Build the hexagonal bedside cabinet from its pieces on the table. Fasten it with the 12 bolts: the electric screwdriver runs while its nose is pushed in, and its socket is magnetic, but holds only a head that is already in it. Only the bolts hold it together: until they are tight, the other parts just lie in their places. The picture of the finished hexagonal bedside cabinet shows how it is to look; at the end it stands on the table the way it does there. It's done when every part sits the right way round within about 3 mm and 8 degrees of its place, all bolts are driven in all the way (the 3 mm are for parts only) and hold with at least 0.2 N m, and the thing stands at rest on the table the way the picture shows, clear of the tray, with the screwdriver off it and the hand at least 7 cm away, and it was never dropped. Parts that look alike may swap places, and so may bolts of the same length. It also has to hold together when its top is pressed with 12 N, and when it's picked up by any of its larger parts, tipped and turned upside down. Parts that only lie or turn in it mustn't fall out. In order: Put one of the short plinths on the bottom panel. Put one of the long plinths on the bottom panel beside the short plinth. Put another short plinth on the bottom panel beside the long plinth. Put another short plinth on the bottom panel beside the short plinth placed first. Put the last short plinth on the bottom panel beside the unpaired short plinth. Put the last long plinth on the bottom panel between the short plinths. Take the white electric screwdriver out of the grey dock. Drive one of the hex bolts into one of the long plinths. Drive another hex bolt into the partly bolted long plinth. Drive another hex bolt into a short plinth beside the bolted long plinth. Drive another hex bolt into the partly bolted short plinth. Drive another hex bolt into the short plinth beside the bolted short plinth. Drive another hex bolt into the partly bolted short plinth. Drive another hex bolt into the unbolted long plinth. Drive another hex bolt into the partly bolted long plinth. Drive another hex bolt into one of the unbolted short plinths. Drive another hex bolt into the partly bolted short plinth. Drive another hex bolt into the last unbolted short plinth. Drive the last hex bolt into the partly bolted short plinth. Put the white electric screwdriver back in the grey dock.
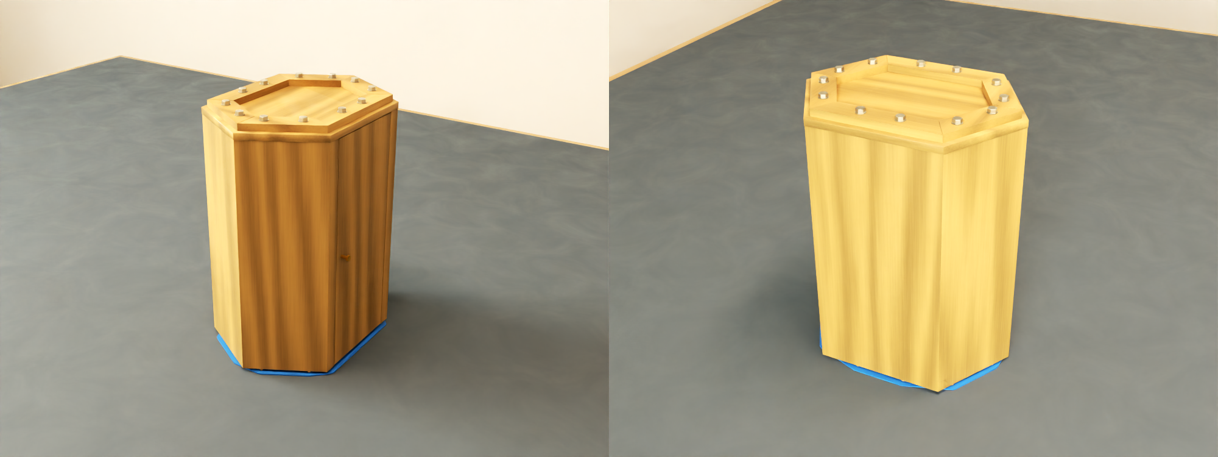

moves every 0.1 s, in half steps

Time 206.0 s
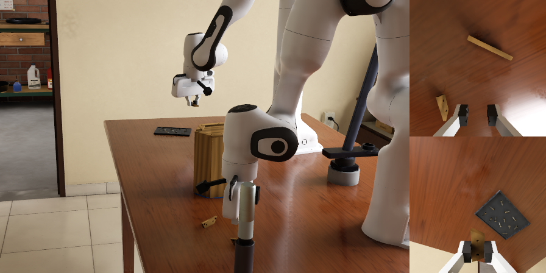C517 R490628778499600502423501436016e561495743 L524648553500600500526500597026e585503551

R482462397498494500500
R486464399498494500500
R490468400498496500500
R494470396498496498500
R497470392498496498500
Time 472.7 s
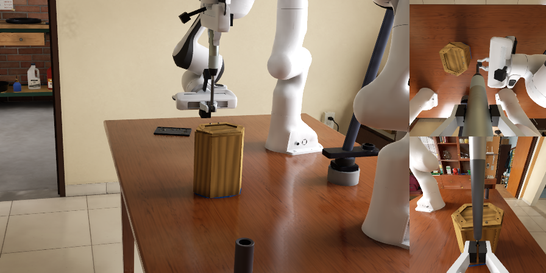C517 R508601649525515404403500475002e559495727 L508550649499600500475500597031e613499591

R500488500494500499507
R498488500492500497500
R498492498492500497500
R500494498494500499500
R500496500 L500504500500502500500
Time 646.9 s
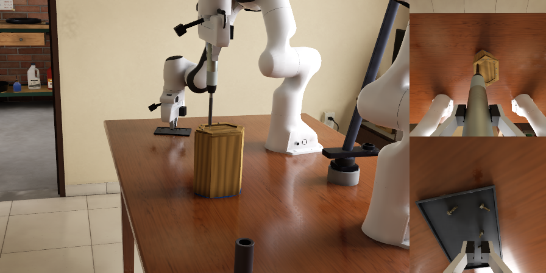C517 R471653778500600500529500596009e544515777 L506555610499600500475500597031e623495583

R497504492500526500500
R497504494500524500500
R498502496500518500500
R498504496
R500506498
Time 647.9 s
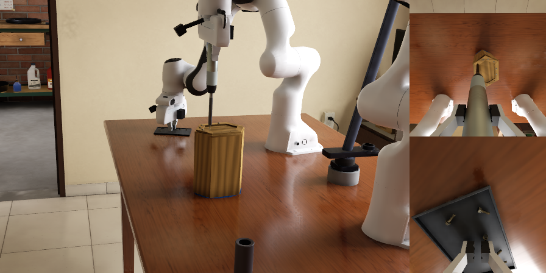C517 R470655777500600500544500590009e541516776 L506555610499600500475500597031e623495583

R492502505
R494502505
R496500502
R500498500
R502494500
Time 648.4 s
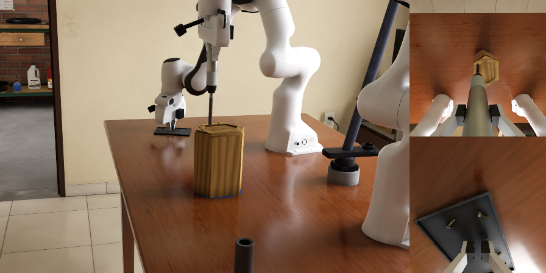C517 R469655778500600500544500590009e541516777 L506555610499600500475500597031e623495583

R504492504
R505490510
R505494512
R503496510
R503500506
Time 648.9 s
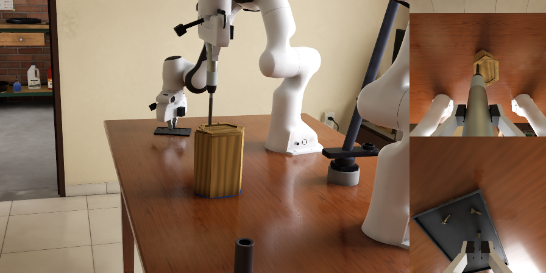C517 R470654780500600500544500590009e543515777 L506555610499600500475500597031e623495583

hold
hold
hold
hold
hold
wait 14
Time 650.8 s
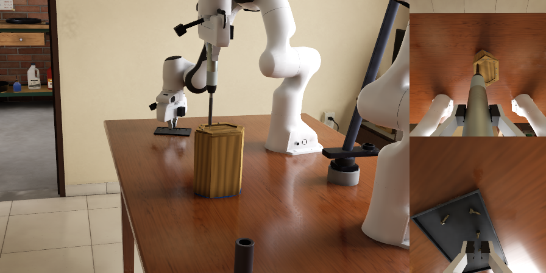C517 R470654780500600500544500590009e543515777 L506555610499600500475500597031e623495583

hold
hold
hold
hold
hold
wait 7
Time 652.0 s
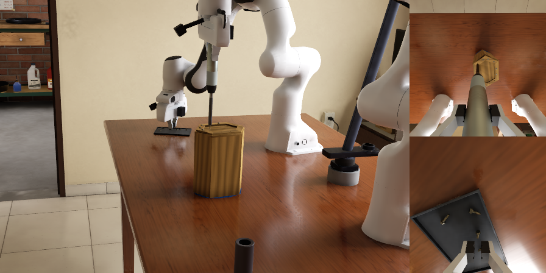C517 R470654780500600500544500590009e543515777 L506555610499600500475500597031e623495583

hold
hold
hold
hold
hold
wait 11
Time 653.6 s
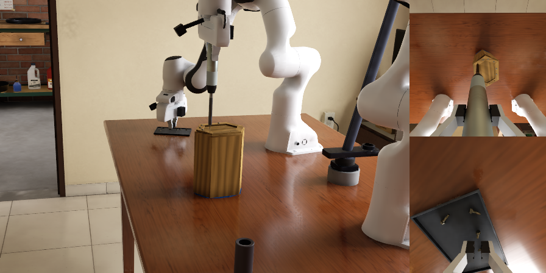C517 R470654780500600500544500590009e543515777 L506555610499600500475500597031e623495583

hold
hold
hold
hold
hold
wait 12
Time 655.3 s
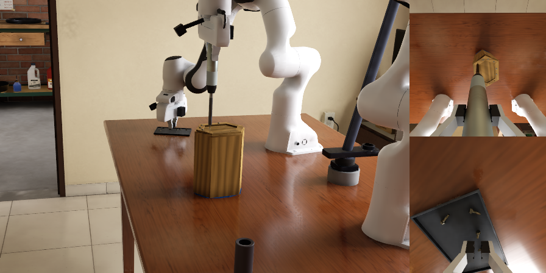C517 R470654780500600500544500590009e543515777 L506555610499600500475500597031e623495583

hold
hold
hold
hold
hold
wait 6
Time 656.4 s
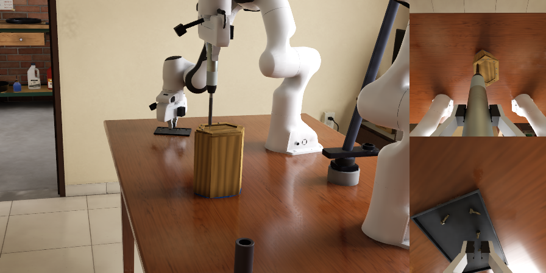C517 R470654780500600500544500590009e543515777 L506555610499600500475500597031e623495583

R502504500500504500500 L500500500
R502508498500508500500 L502504500
R502512498 L502506502
R500510500 L500504502
R500508500500502500500 L500504500
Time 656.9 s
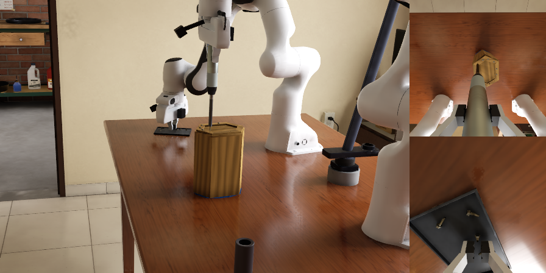C517 R470656780500600500547500588009e542516777 L506556611499600500475500597031e624496583

L500506498e501502506
R500502502 L500506500
L500506500
L500504500
hold
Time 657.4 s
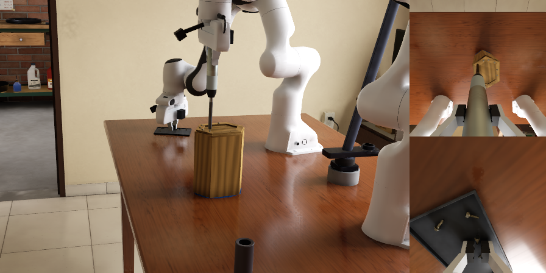C517 R470656780500600500548500588009e541517777 L506558610499600500475499597031e624496584

hold
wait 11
R500500500500500500497
L500500500
L500504500
R500500500500500500497 L502506500
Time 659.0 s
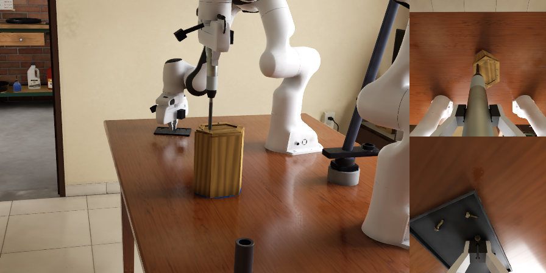C517 R470656780500600500548500588002e541517777 L506558610499600500475500597031e624496584

L502506500
L502506500
R500500500500500500507 L500510500
hold
L500508500
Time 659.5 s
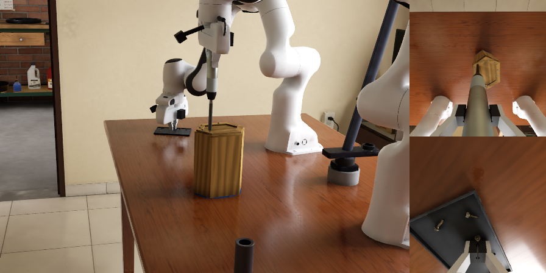C517 R470656780500600500548500588001e541517777 L506560611499600500475500597031e623496584

hold
hold
hold
R500500500500500500507
R500494500
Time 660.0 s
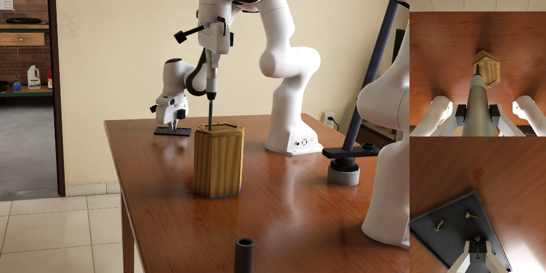C517 R470656780500600500548500588002e541517777 L506560610499600500475500597031e623496584

R500484500
R500468496500504500500
R503456490496510498500 L502508500
R508448477489526495500
R510446463483546492500
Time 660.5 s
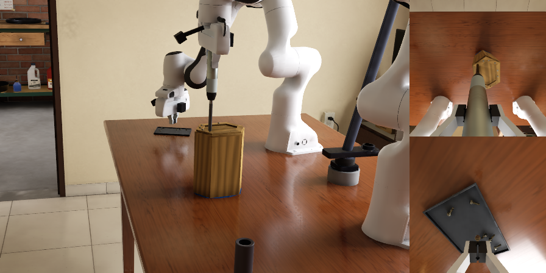C517 R471647778501600497556502583002e547511774 L506560611499600500475500597031e623496584

R511450451479556488500e534470479
R515456446479558486500
R518462444478558482500
R518464440478558480500
R520468436478558478500
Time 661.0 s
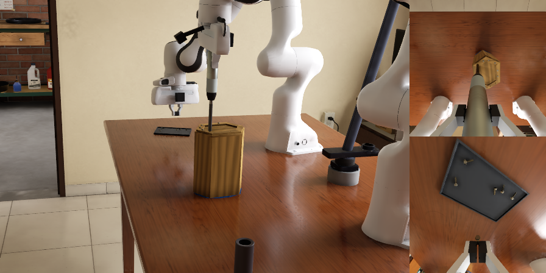C517 R475636764506597476591504542002e554503766 L506560610499600500475500597031e623496584

R517468432479558476500
R517468430481556472500 L502506498
R517470432481556470500 L500506498
R518472434483554468500
R520474436482552466500
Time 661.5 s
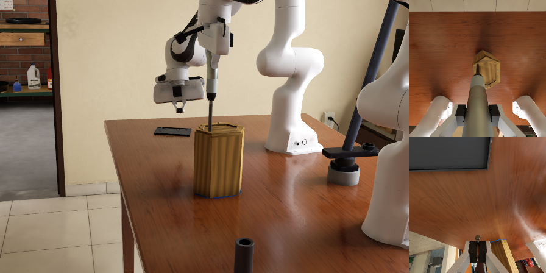C517 R480628746511589456598483491002e557498755 L506560610499600500475499597031e623496583

R521476434482552464500 L502506500
R521476434482552464500e507492471
R521476432484548461500 L502508500
R521476432484546457500
R521476432485546455500
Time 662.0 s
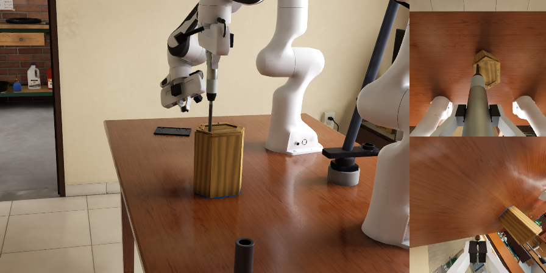C517 R485622728516577438573449454002e559496746 L506561610499600500475499597031e623496584

R519476432485544453500
R519476432487542451500
R519476434487540449500
R517476432487538449500
R517478430487536447500
